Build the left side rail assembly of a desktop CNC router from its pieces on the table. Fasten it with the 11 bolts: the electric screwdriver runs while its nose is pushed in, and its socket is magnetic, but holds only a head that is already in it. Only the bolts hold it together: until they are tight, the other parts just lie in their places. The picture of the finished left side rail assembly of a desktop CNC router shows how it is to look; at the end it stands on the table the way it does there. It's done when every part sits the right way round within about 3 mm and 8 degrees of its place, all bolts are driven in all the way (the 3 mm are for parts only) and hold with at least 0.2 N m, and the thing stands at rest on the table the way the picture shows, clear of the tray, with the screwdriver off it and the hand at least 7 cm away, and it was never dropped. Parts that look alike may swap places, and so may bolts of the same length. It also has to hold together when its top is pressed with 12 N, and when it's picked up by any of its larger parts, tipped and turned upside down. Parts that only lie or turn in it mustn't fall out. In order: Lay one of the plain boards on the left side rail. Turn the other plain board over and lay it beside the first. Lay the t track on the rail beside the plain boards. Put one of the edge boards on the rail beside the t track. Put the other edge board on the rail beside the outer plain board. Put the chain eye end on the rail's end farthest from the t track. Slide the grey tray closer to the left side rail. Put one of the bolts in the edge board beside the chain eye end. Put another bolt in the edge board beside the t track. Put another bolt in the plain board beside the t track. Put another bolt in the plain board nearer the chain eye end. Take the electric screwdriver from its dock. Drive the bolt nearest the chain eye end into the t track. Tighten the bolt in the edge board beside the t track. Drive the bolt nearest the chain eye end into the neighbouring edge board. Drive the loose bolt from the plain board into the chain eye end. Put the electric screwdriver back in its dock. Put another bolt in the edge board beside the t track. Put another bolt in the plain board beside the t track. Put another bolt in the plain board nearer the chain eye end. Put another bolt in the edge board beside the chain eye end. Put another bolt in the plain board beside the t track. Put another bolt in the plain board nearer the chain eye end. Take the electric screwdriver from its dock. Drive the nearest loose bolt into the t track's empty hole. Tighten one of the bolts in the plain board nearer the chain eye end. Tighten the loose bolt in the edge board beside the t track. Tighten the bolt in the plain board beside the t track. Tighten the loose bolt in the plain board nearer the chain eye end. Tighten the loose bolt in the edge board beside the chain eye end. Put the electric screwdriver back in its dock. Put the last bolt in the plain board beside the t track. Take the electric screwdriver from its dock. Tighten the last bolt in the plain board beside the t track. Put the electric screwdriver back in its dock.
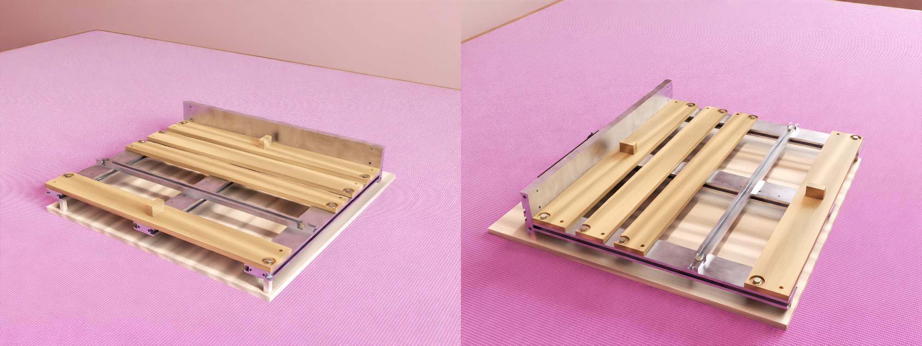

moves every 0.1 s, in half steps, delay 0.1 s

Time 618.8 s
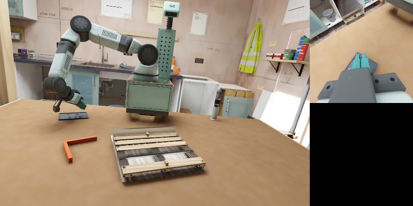C516 R407585494530565570592500460006e401482497

R553426461489510505500
R573444450485512507500
R584464447483514507500
R589478443480514510500
R589490443480514510500
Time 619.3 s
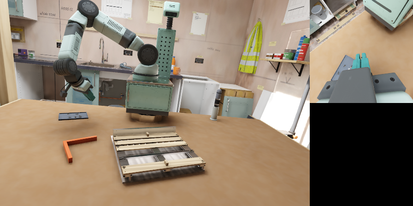C516 R424570482531575558588501452006e408463499

R592496438480516510500
R595498435481516512500
R591500436481514512500e524478463
R591502436483514512500
R595502433481516512500
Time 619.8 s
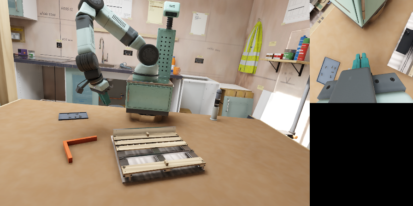C516 R449569466528588539581501441006e415454492

R593502434481516514500
R589504437483514514500
R589506437483514514500
R589504437483514514500
R589502437484514515500
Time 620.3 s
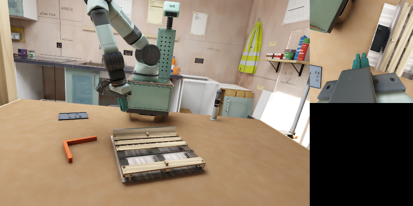C516 R474570448520596521572501430006e429448473

R588500438484514517500
R589500435484514517500
R586498434484514517500
R586498434484514517500
R584500439486514517500
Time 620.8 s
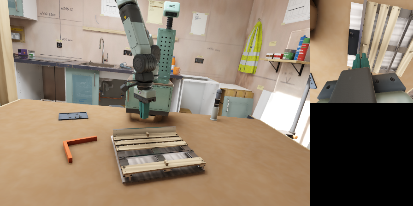C516 R498570431506600506562501422006e460441455

R584502441486514517500
R586500440487514519500
R588500439487514519500e599522474
R592502438487514521500
R589504437489514520500
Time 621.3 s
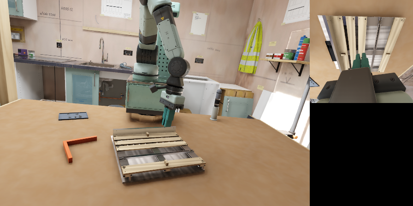C516 R521570414489599494551500414006e490443446

R586504440489514518500
R588506439489514520500
R585512443489514520500
R582522446491512519500
R569534452493510517500
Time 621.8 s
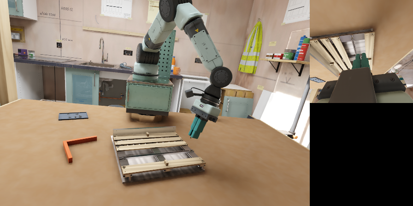C516 R545572398470595488539500408006e514456440

R556546464493508512500
R535554477494506508500
R517554488
R505544496
R499530498500500500500
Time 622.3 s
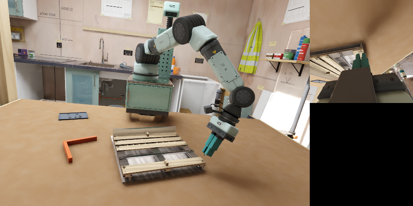C516 R555585391461591486534500406006e530476437

R499514498
R500504500
hold
hold
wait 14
R501506502
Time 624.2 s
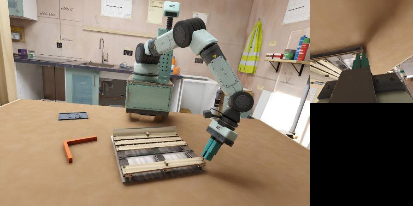C516 R555588391461591486534500406006e531479436

R501514504
R501514504
hold
R500502500
hold
hold
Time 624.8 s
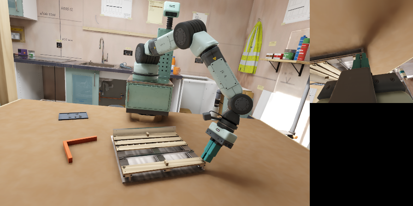C516 R555590392461591486534500406006e531480436

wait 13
R500502500
hold
hold
hold
hold
R500502500
hold
hold
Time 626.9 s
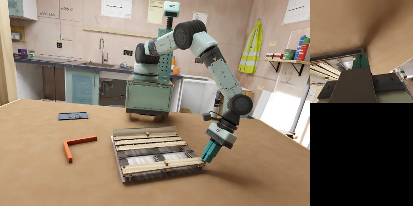C516 R555590392461591486534500406006e531480436

hold
hold
R500502500
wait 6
Re521492514
hold
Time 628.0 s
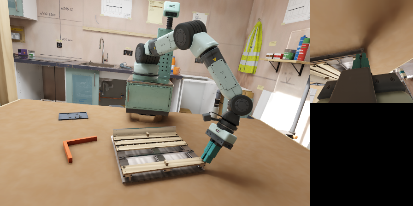C516 R555591392461591486533500406006e531481436

hold
hold
R500502500
hold
hold
hold
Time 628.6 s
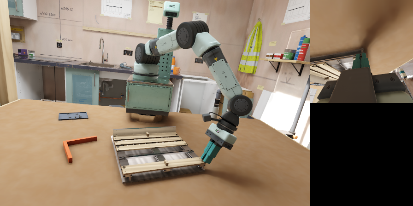C516 R555591392461591486534500406006e534480438

hold
hold
hold
R500500500500500500514
R500500500500500500505
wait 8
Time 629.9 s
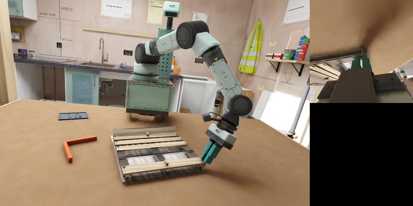C516 R555591392461591486534500406011e534480438

hold
hold
hold
hold
hold
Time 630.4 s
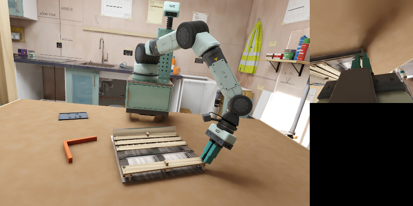C516 R555591392461591486534500406011e534480438

hold
hold
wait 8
R500498500
R500482500
R496464499
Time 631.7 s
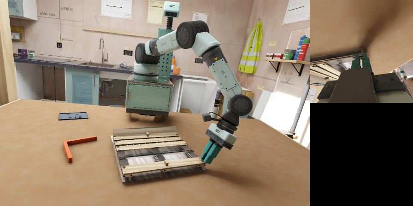C516 R555591392461591486534500406011e534480438

R468464497503498495500
R434474495505494490500
R407486497506492486500
R402494501505492484500
R396500503507492483500
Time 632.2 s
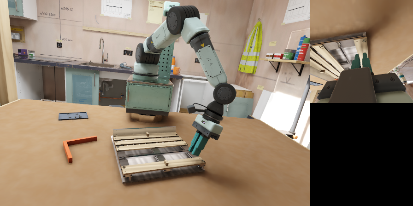C516 R540584391469594487538500407011e523468437

R394502501507492483500
R395502499507492483500
R395502499507492483500
R392502502510492484500
R394504508510492484500
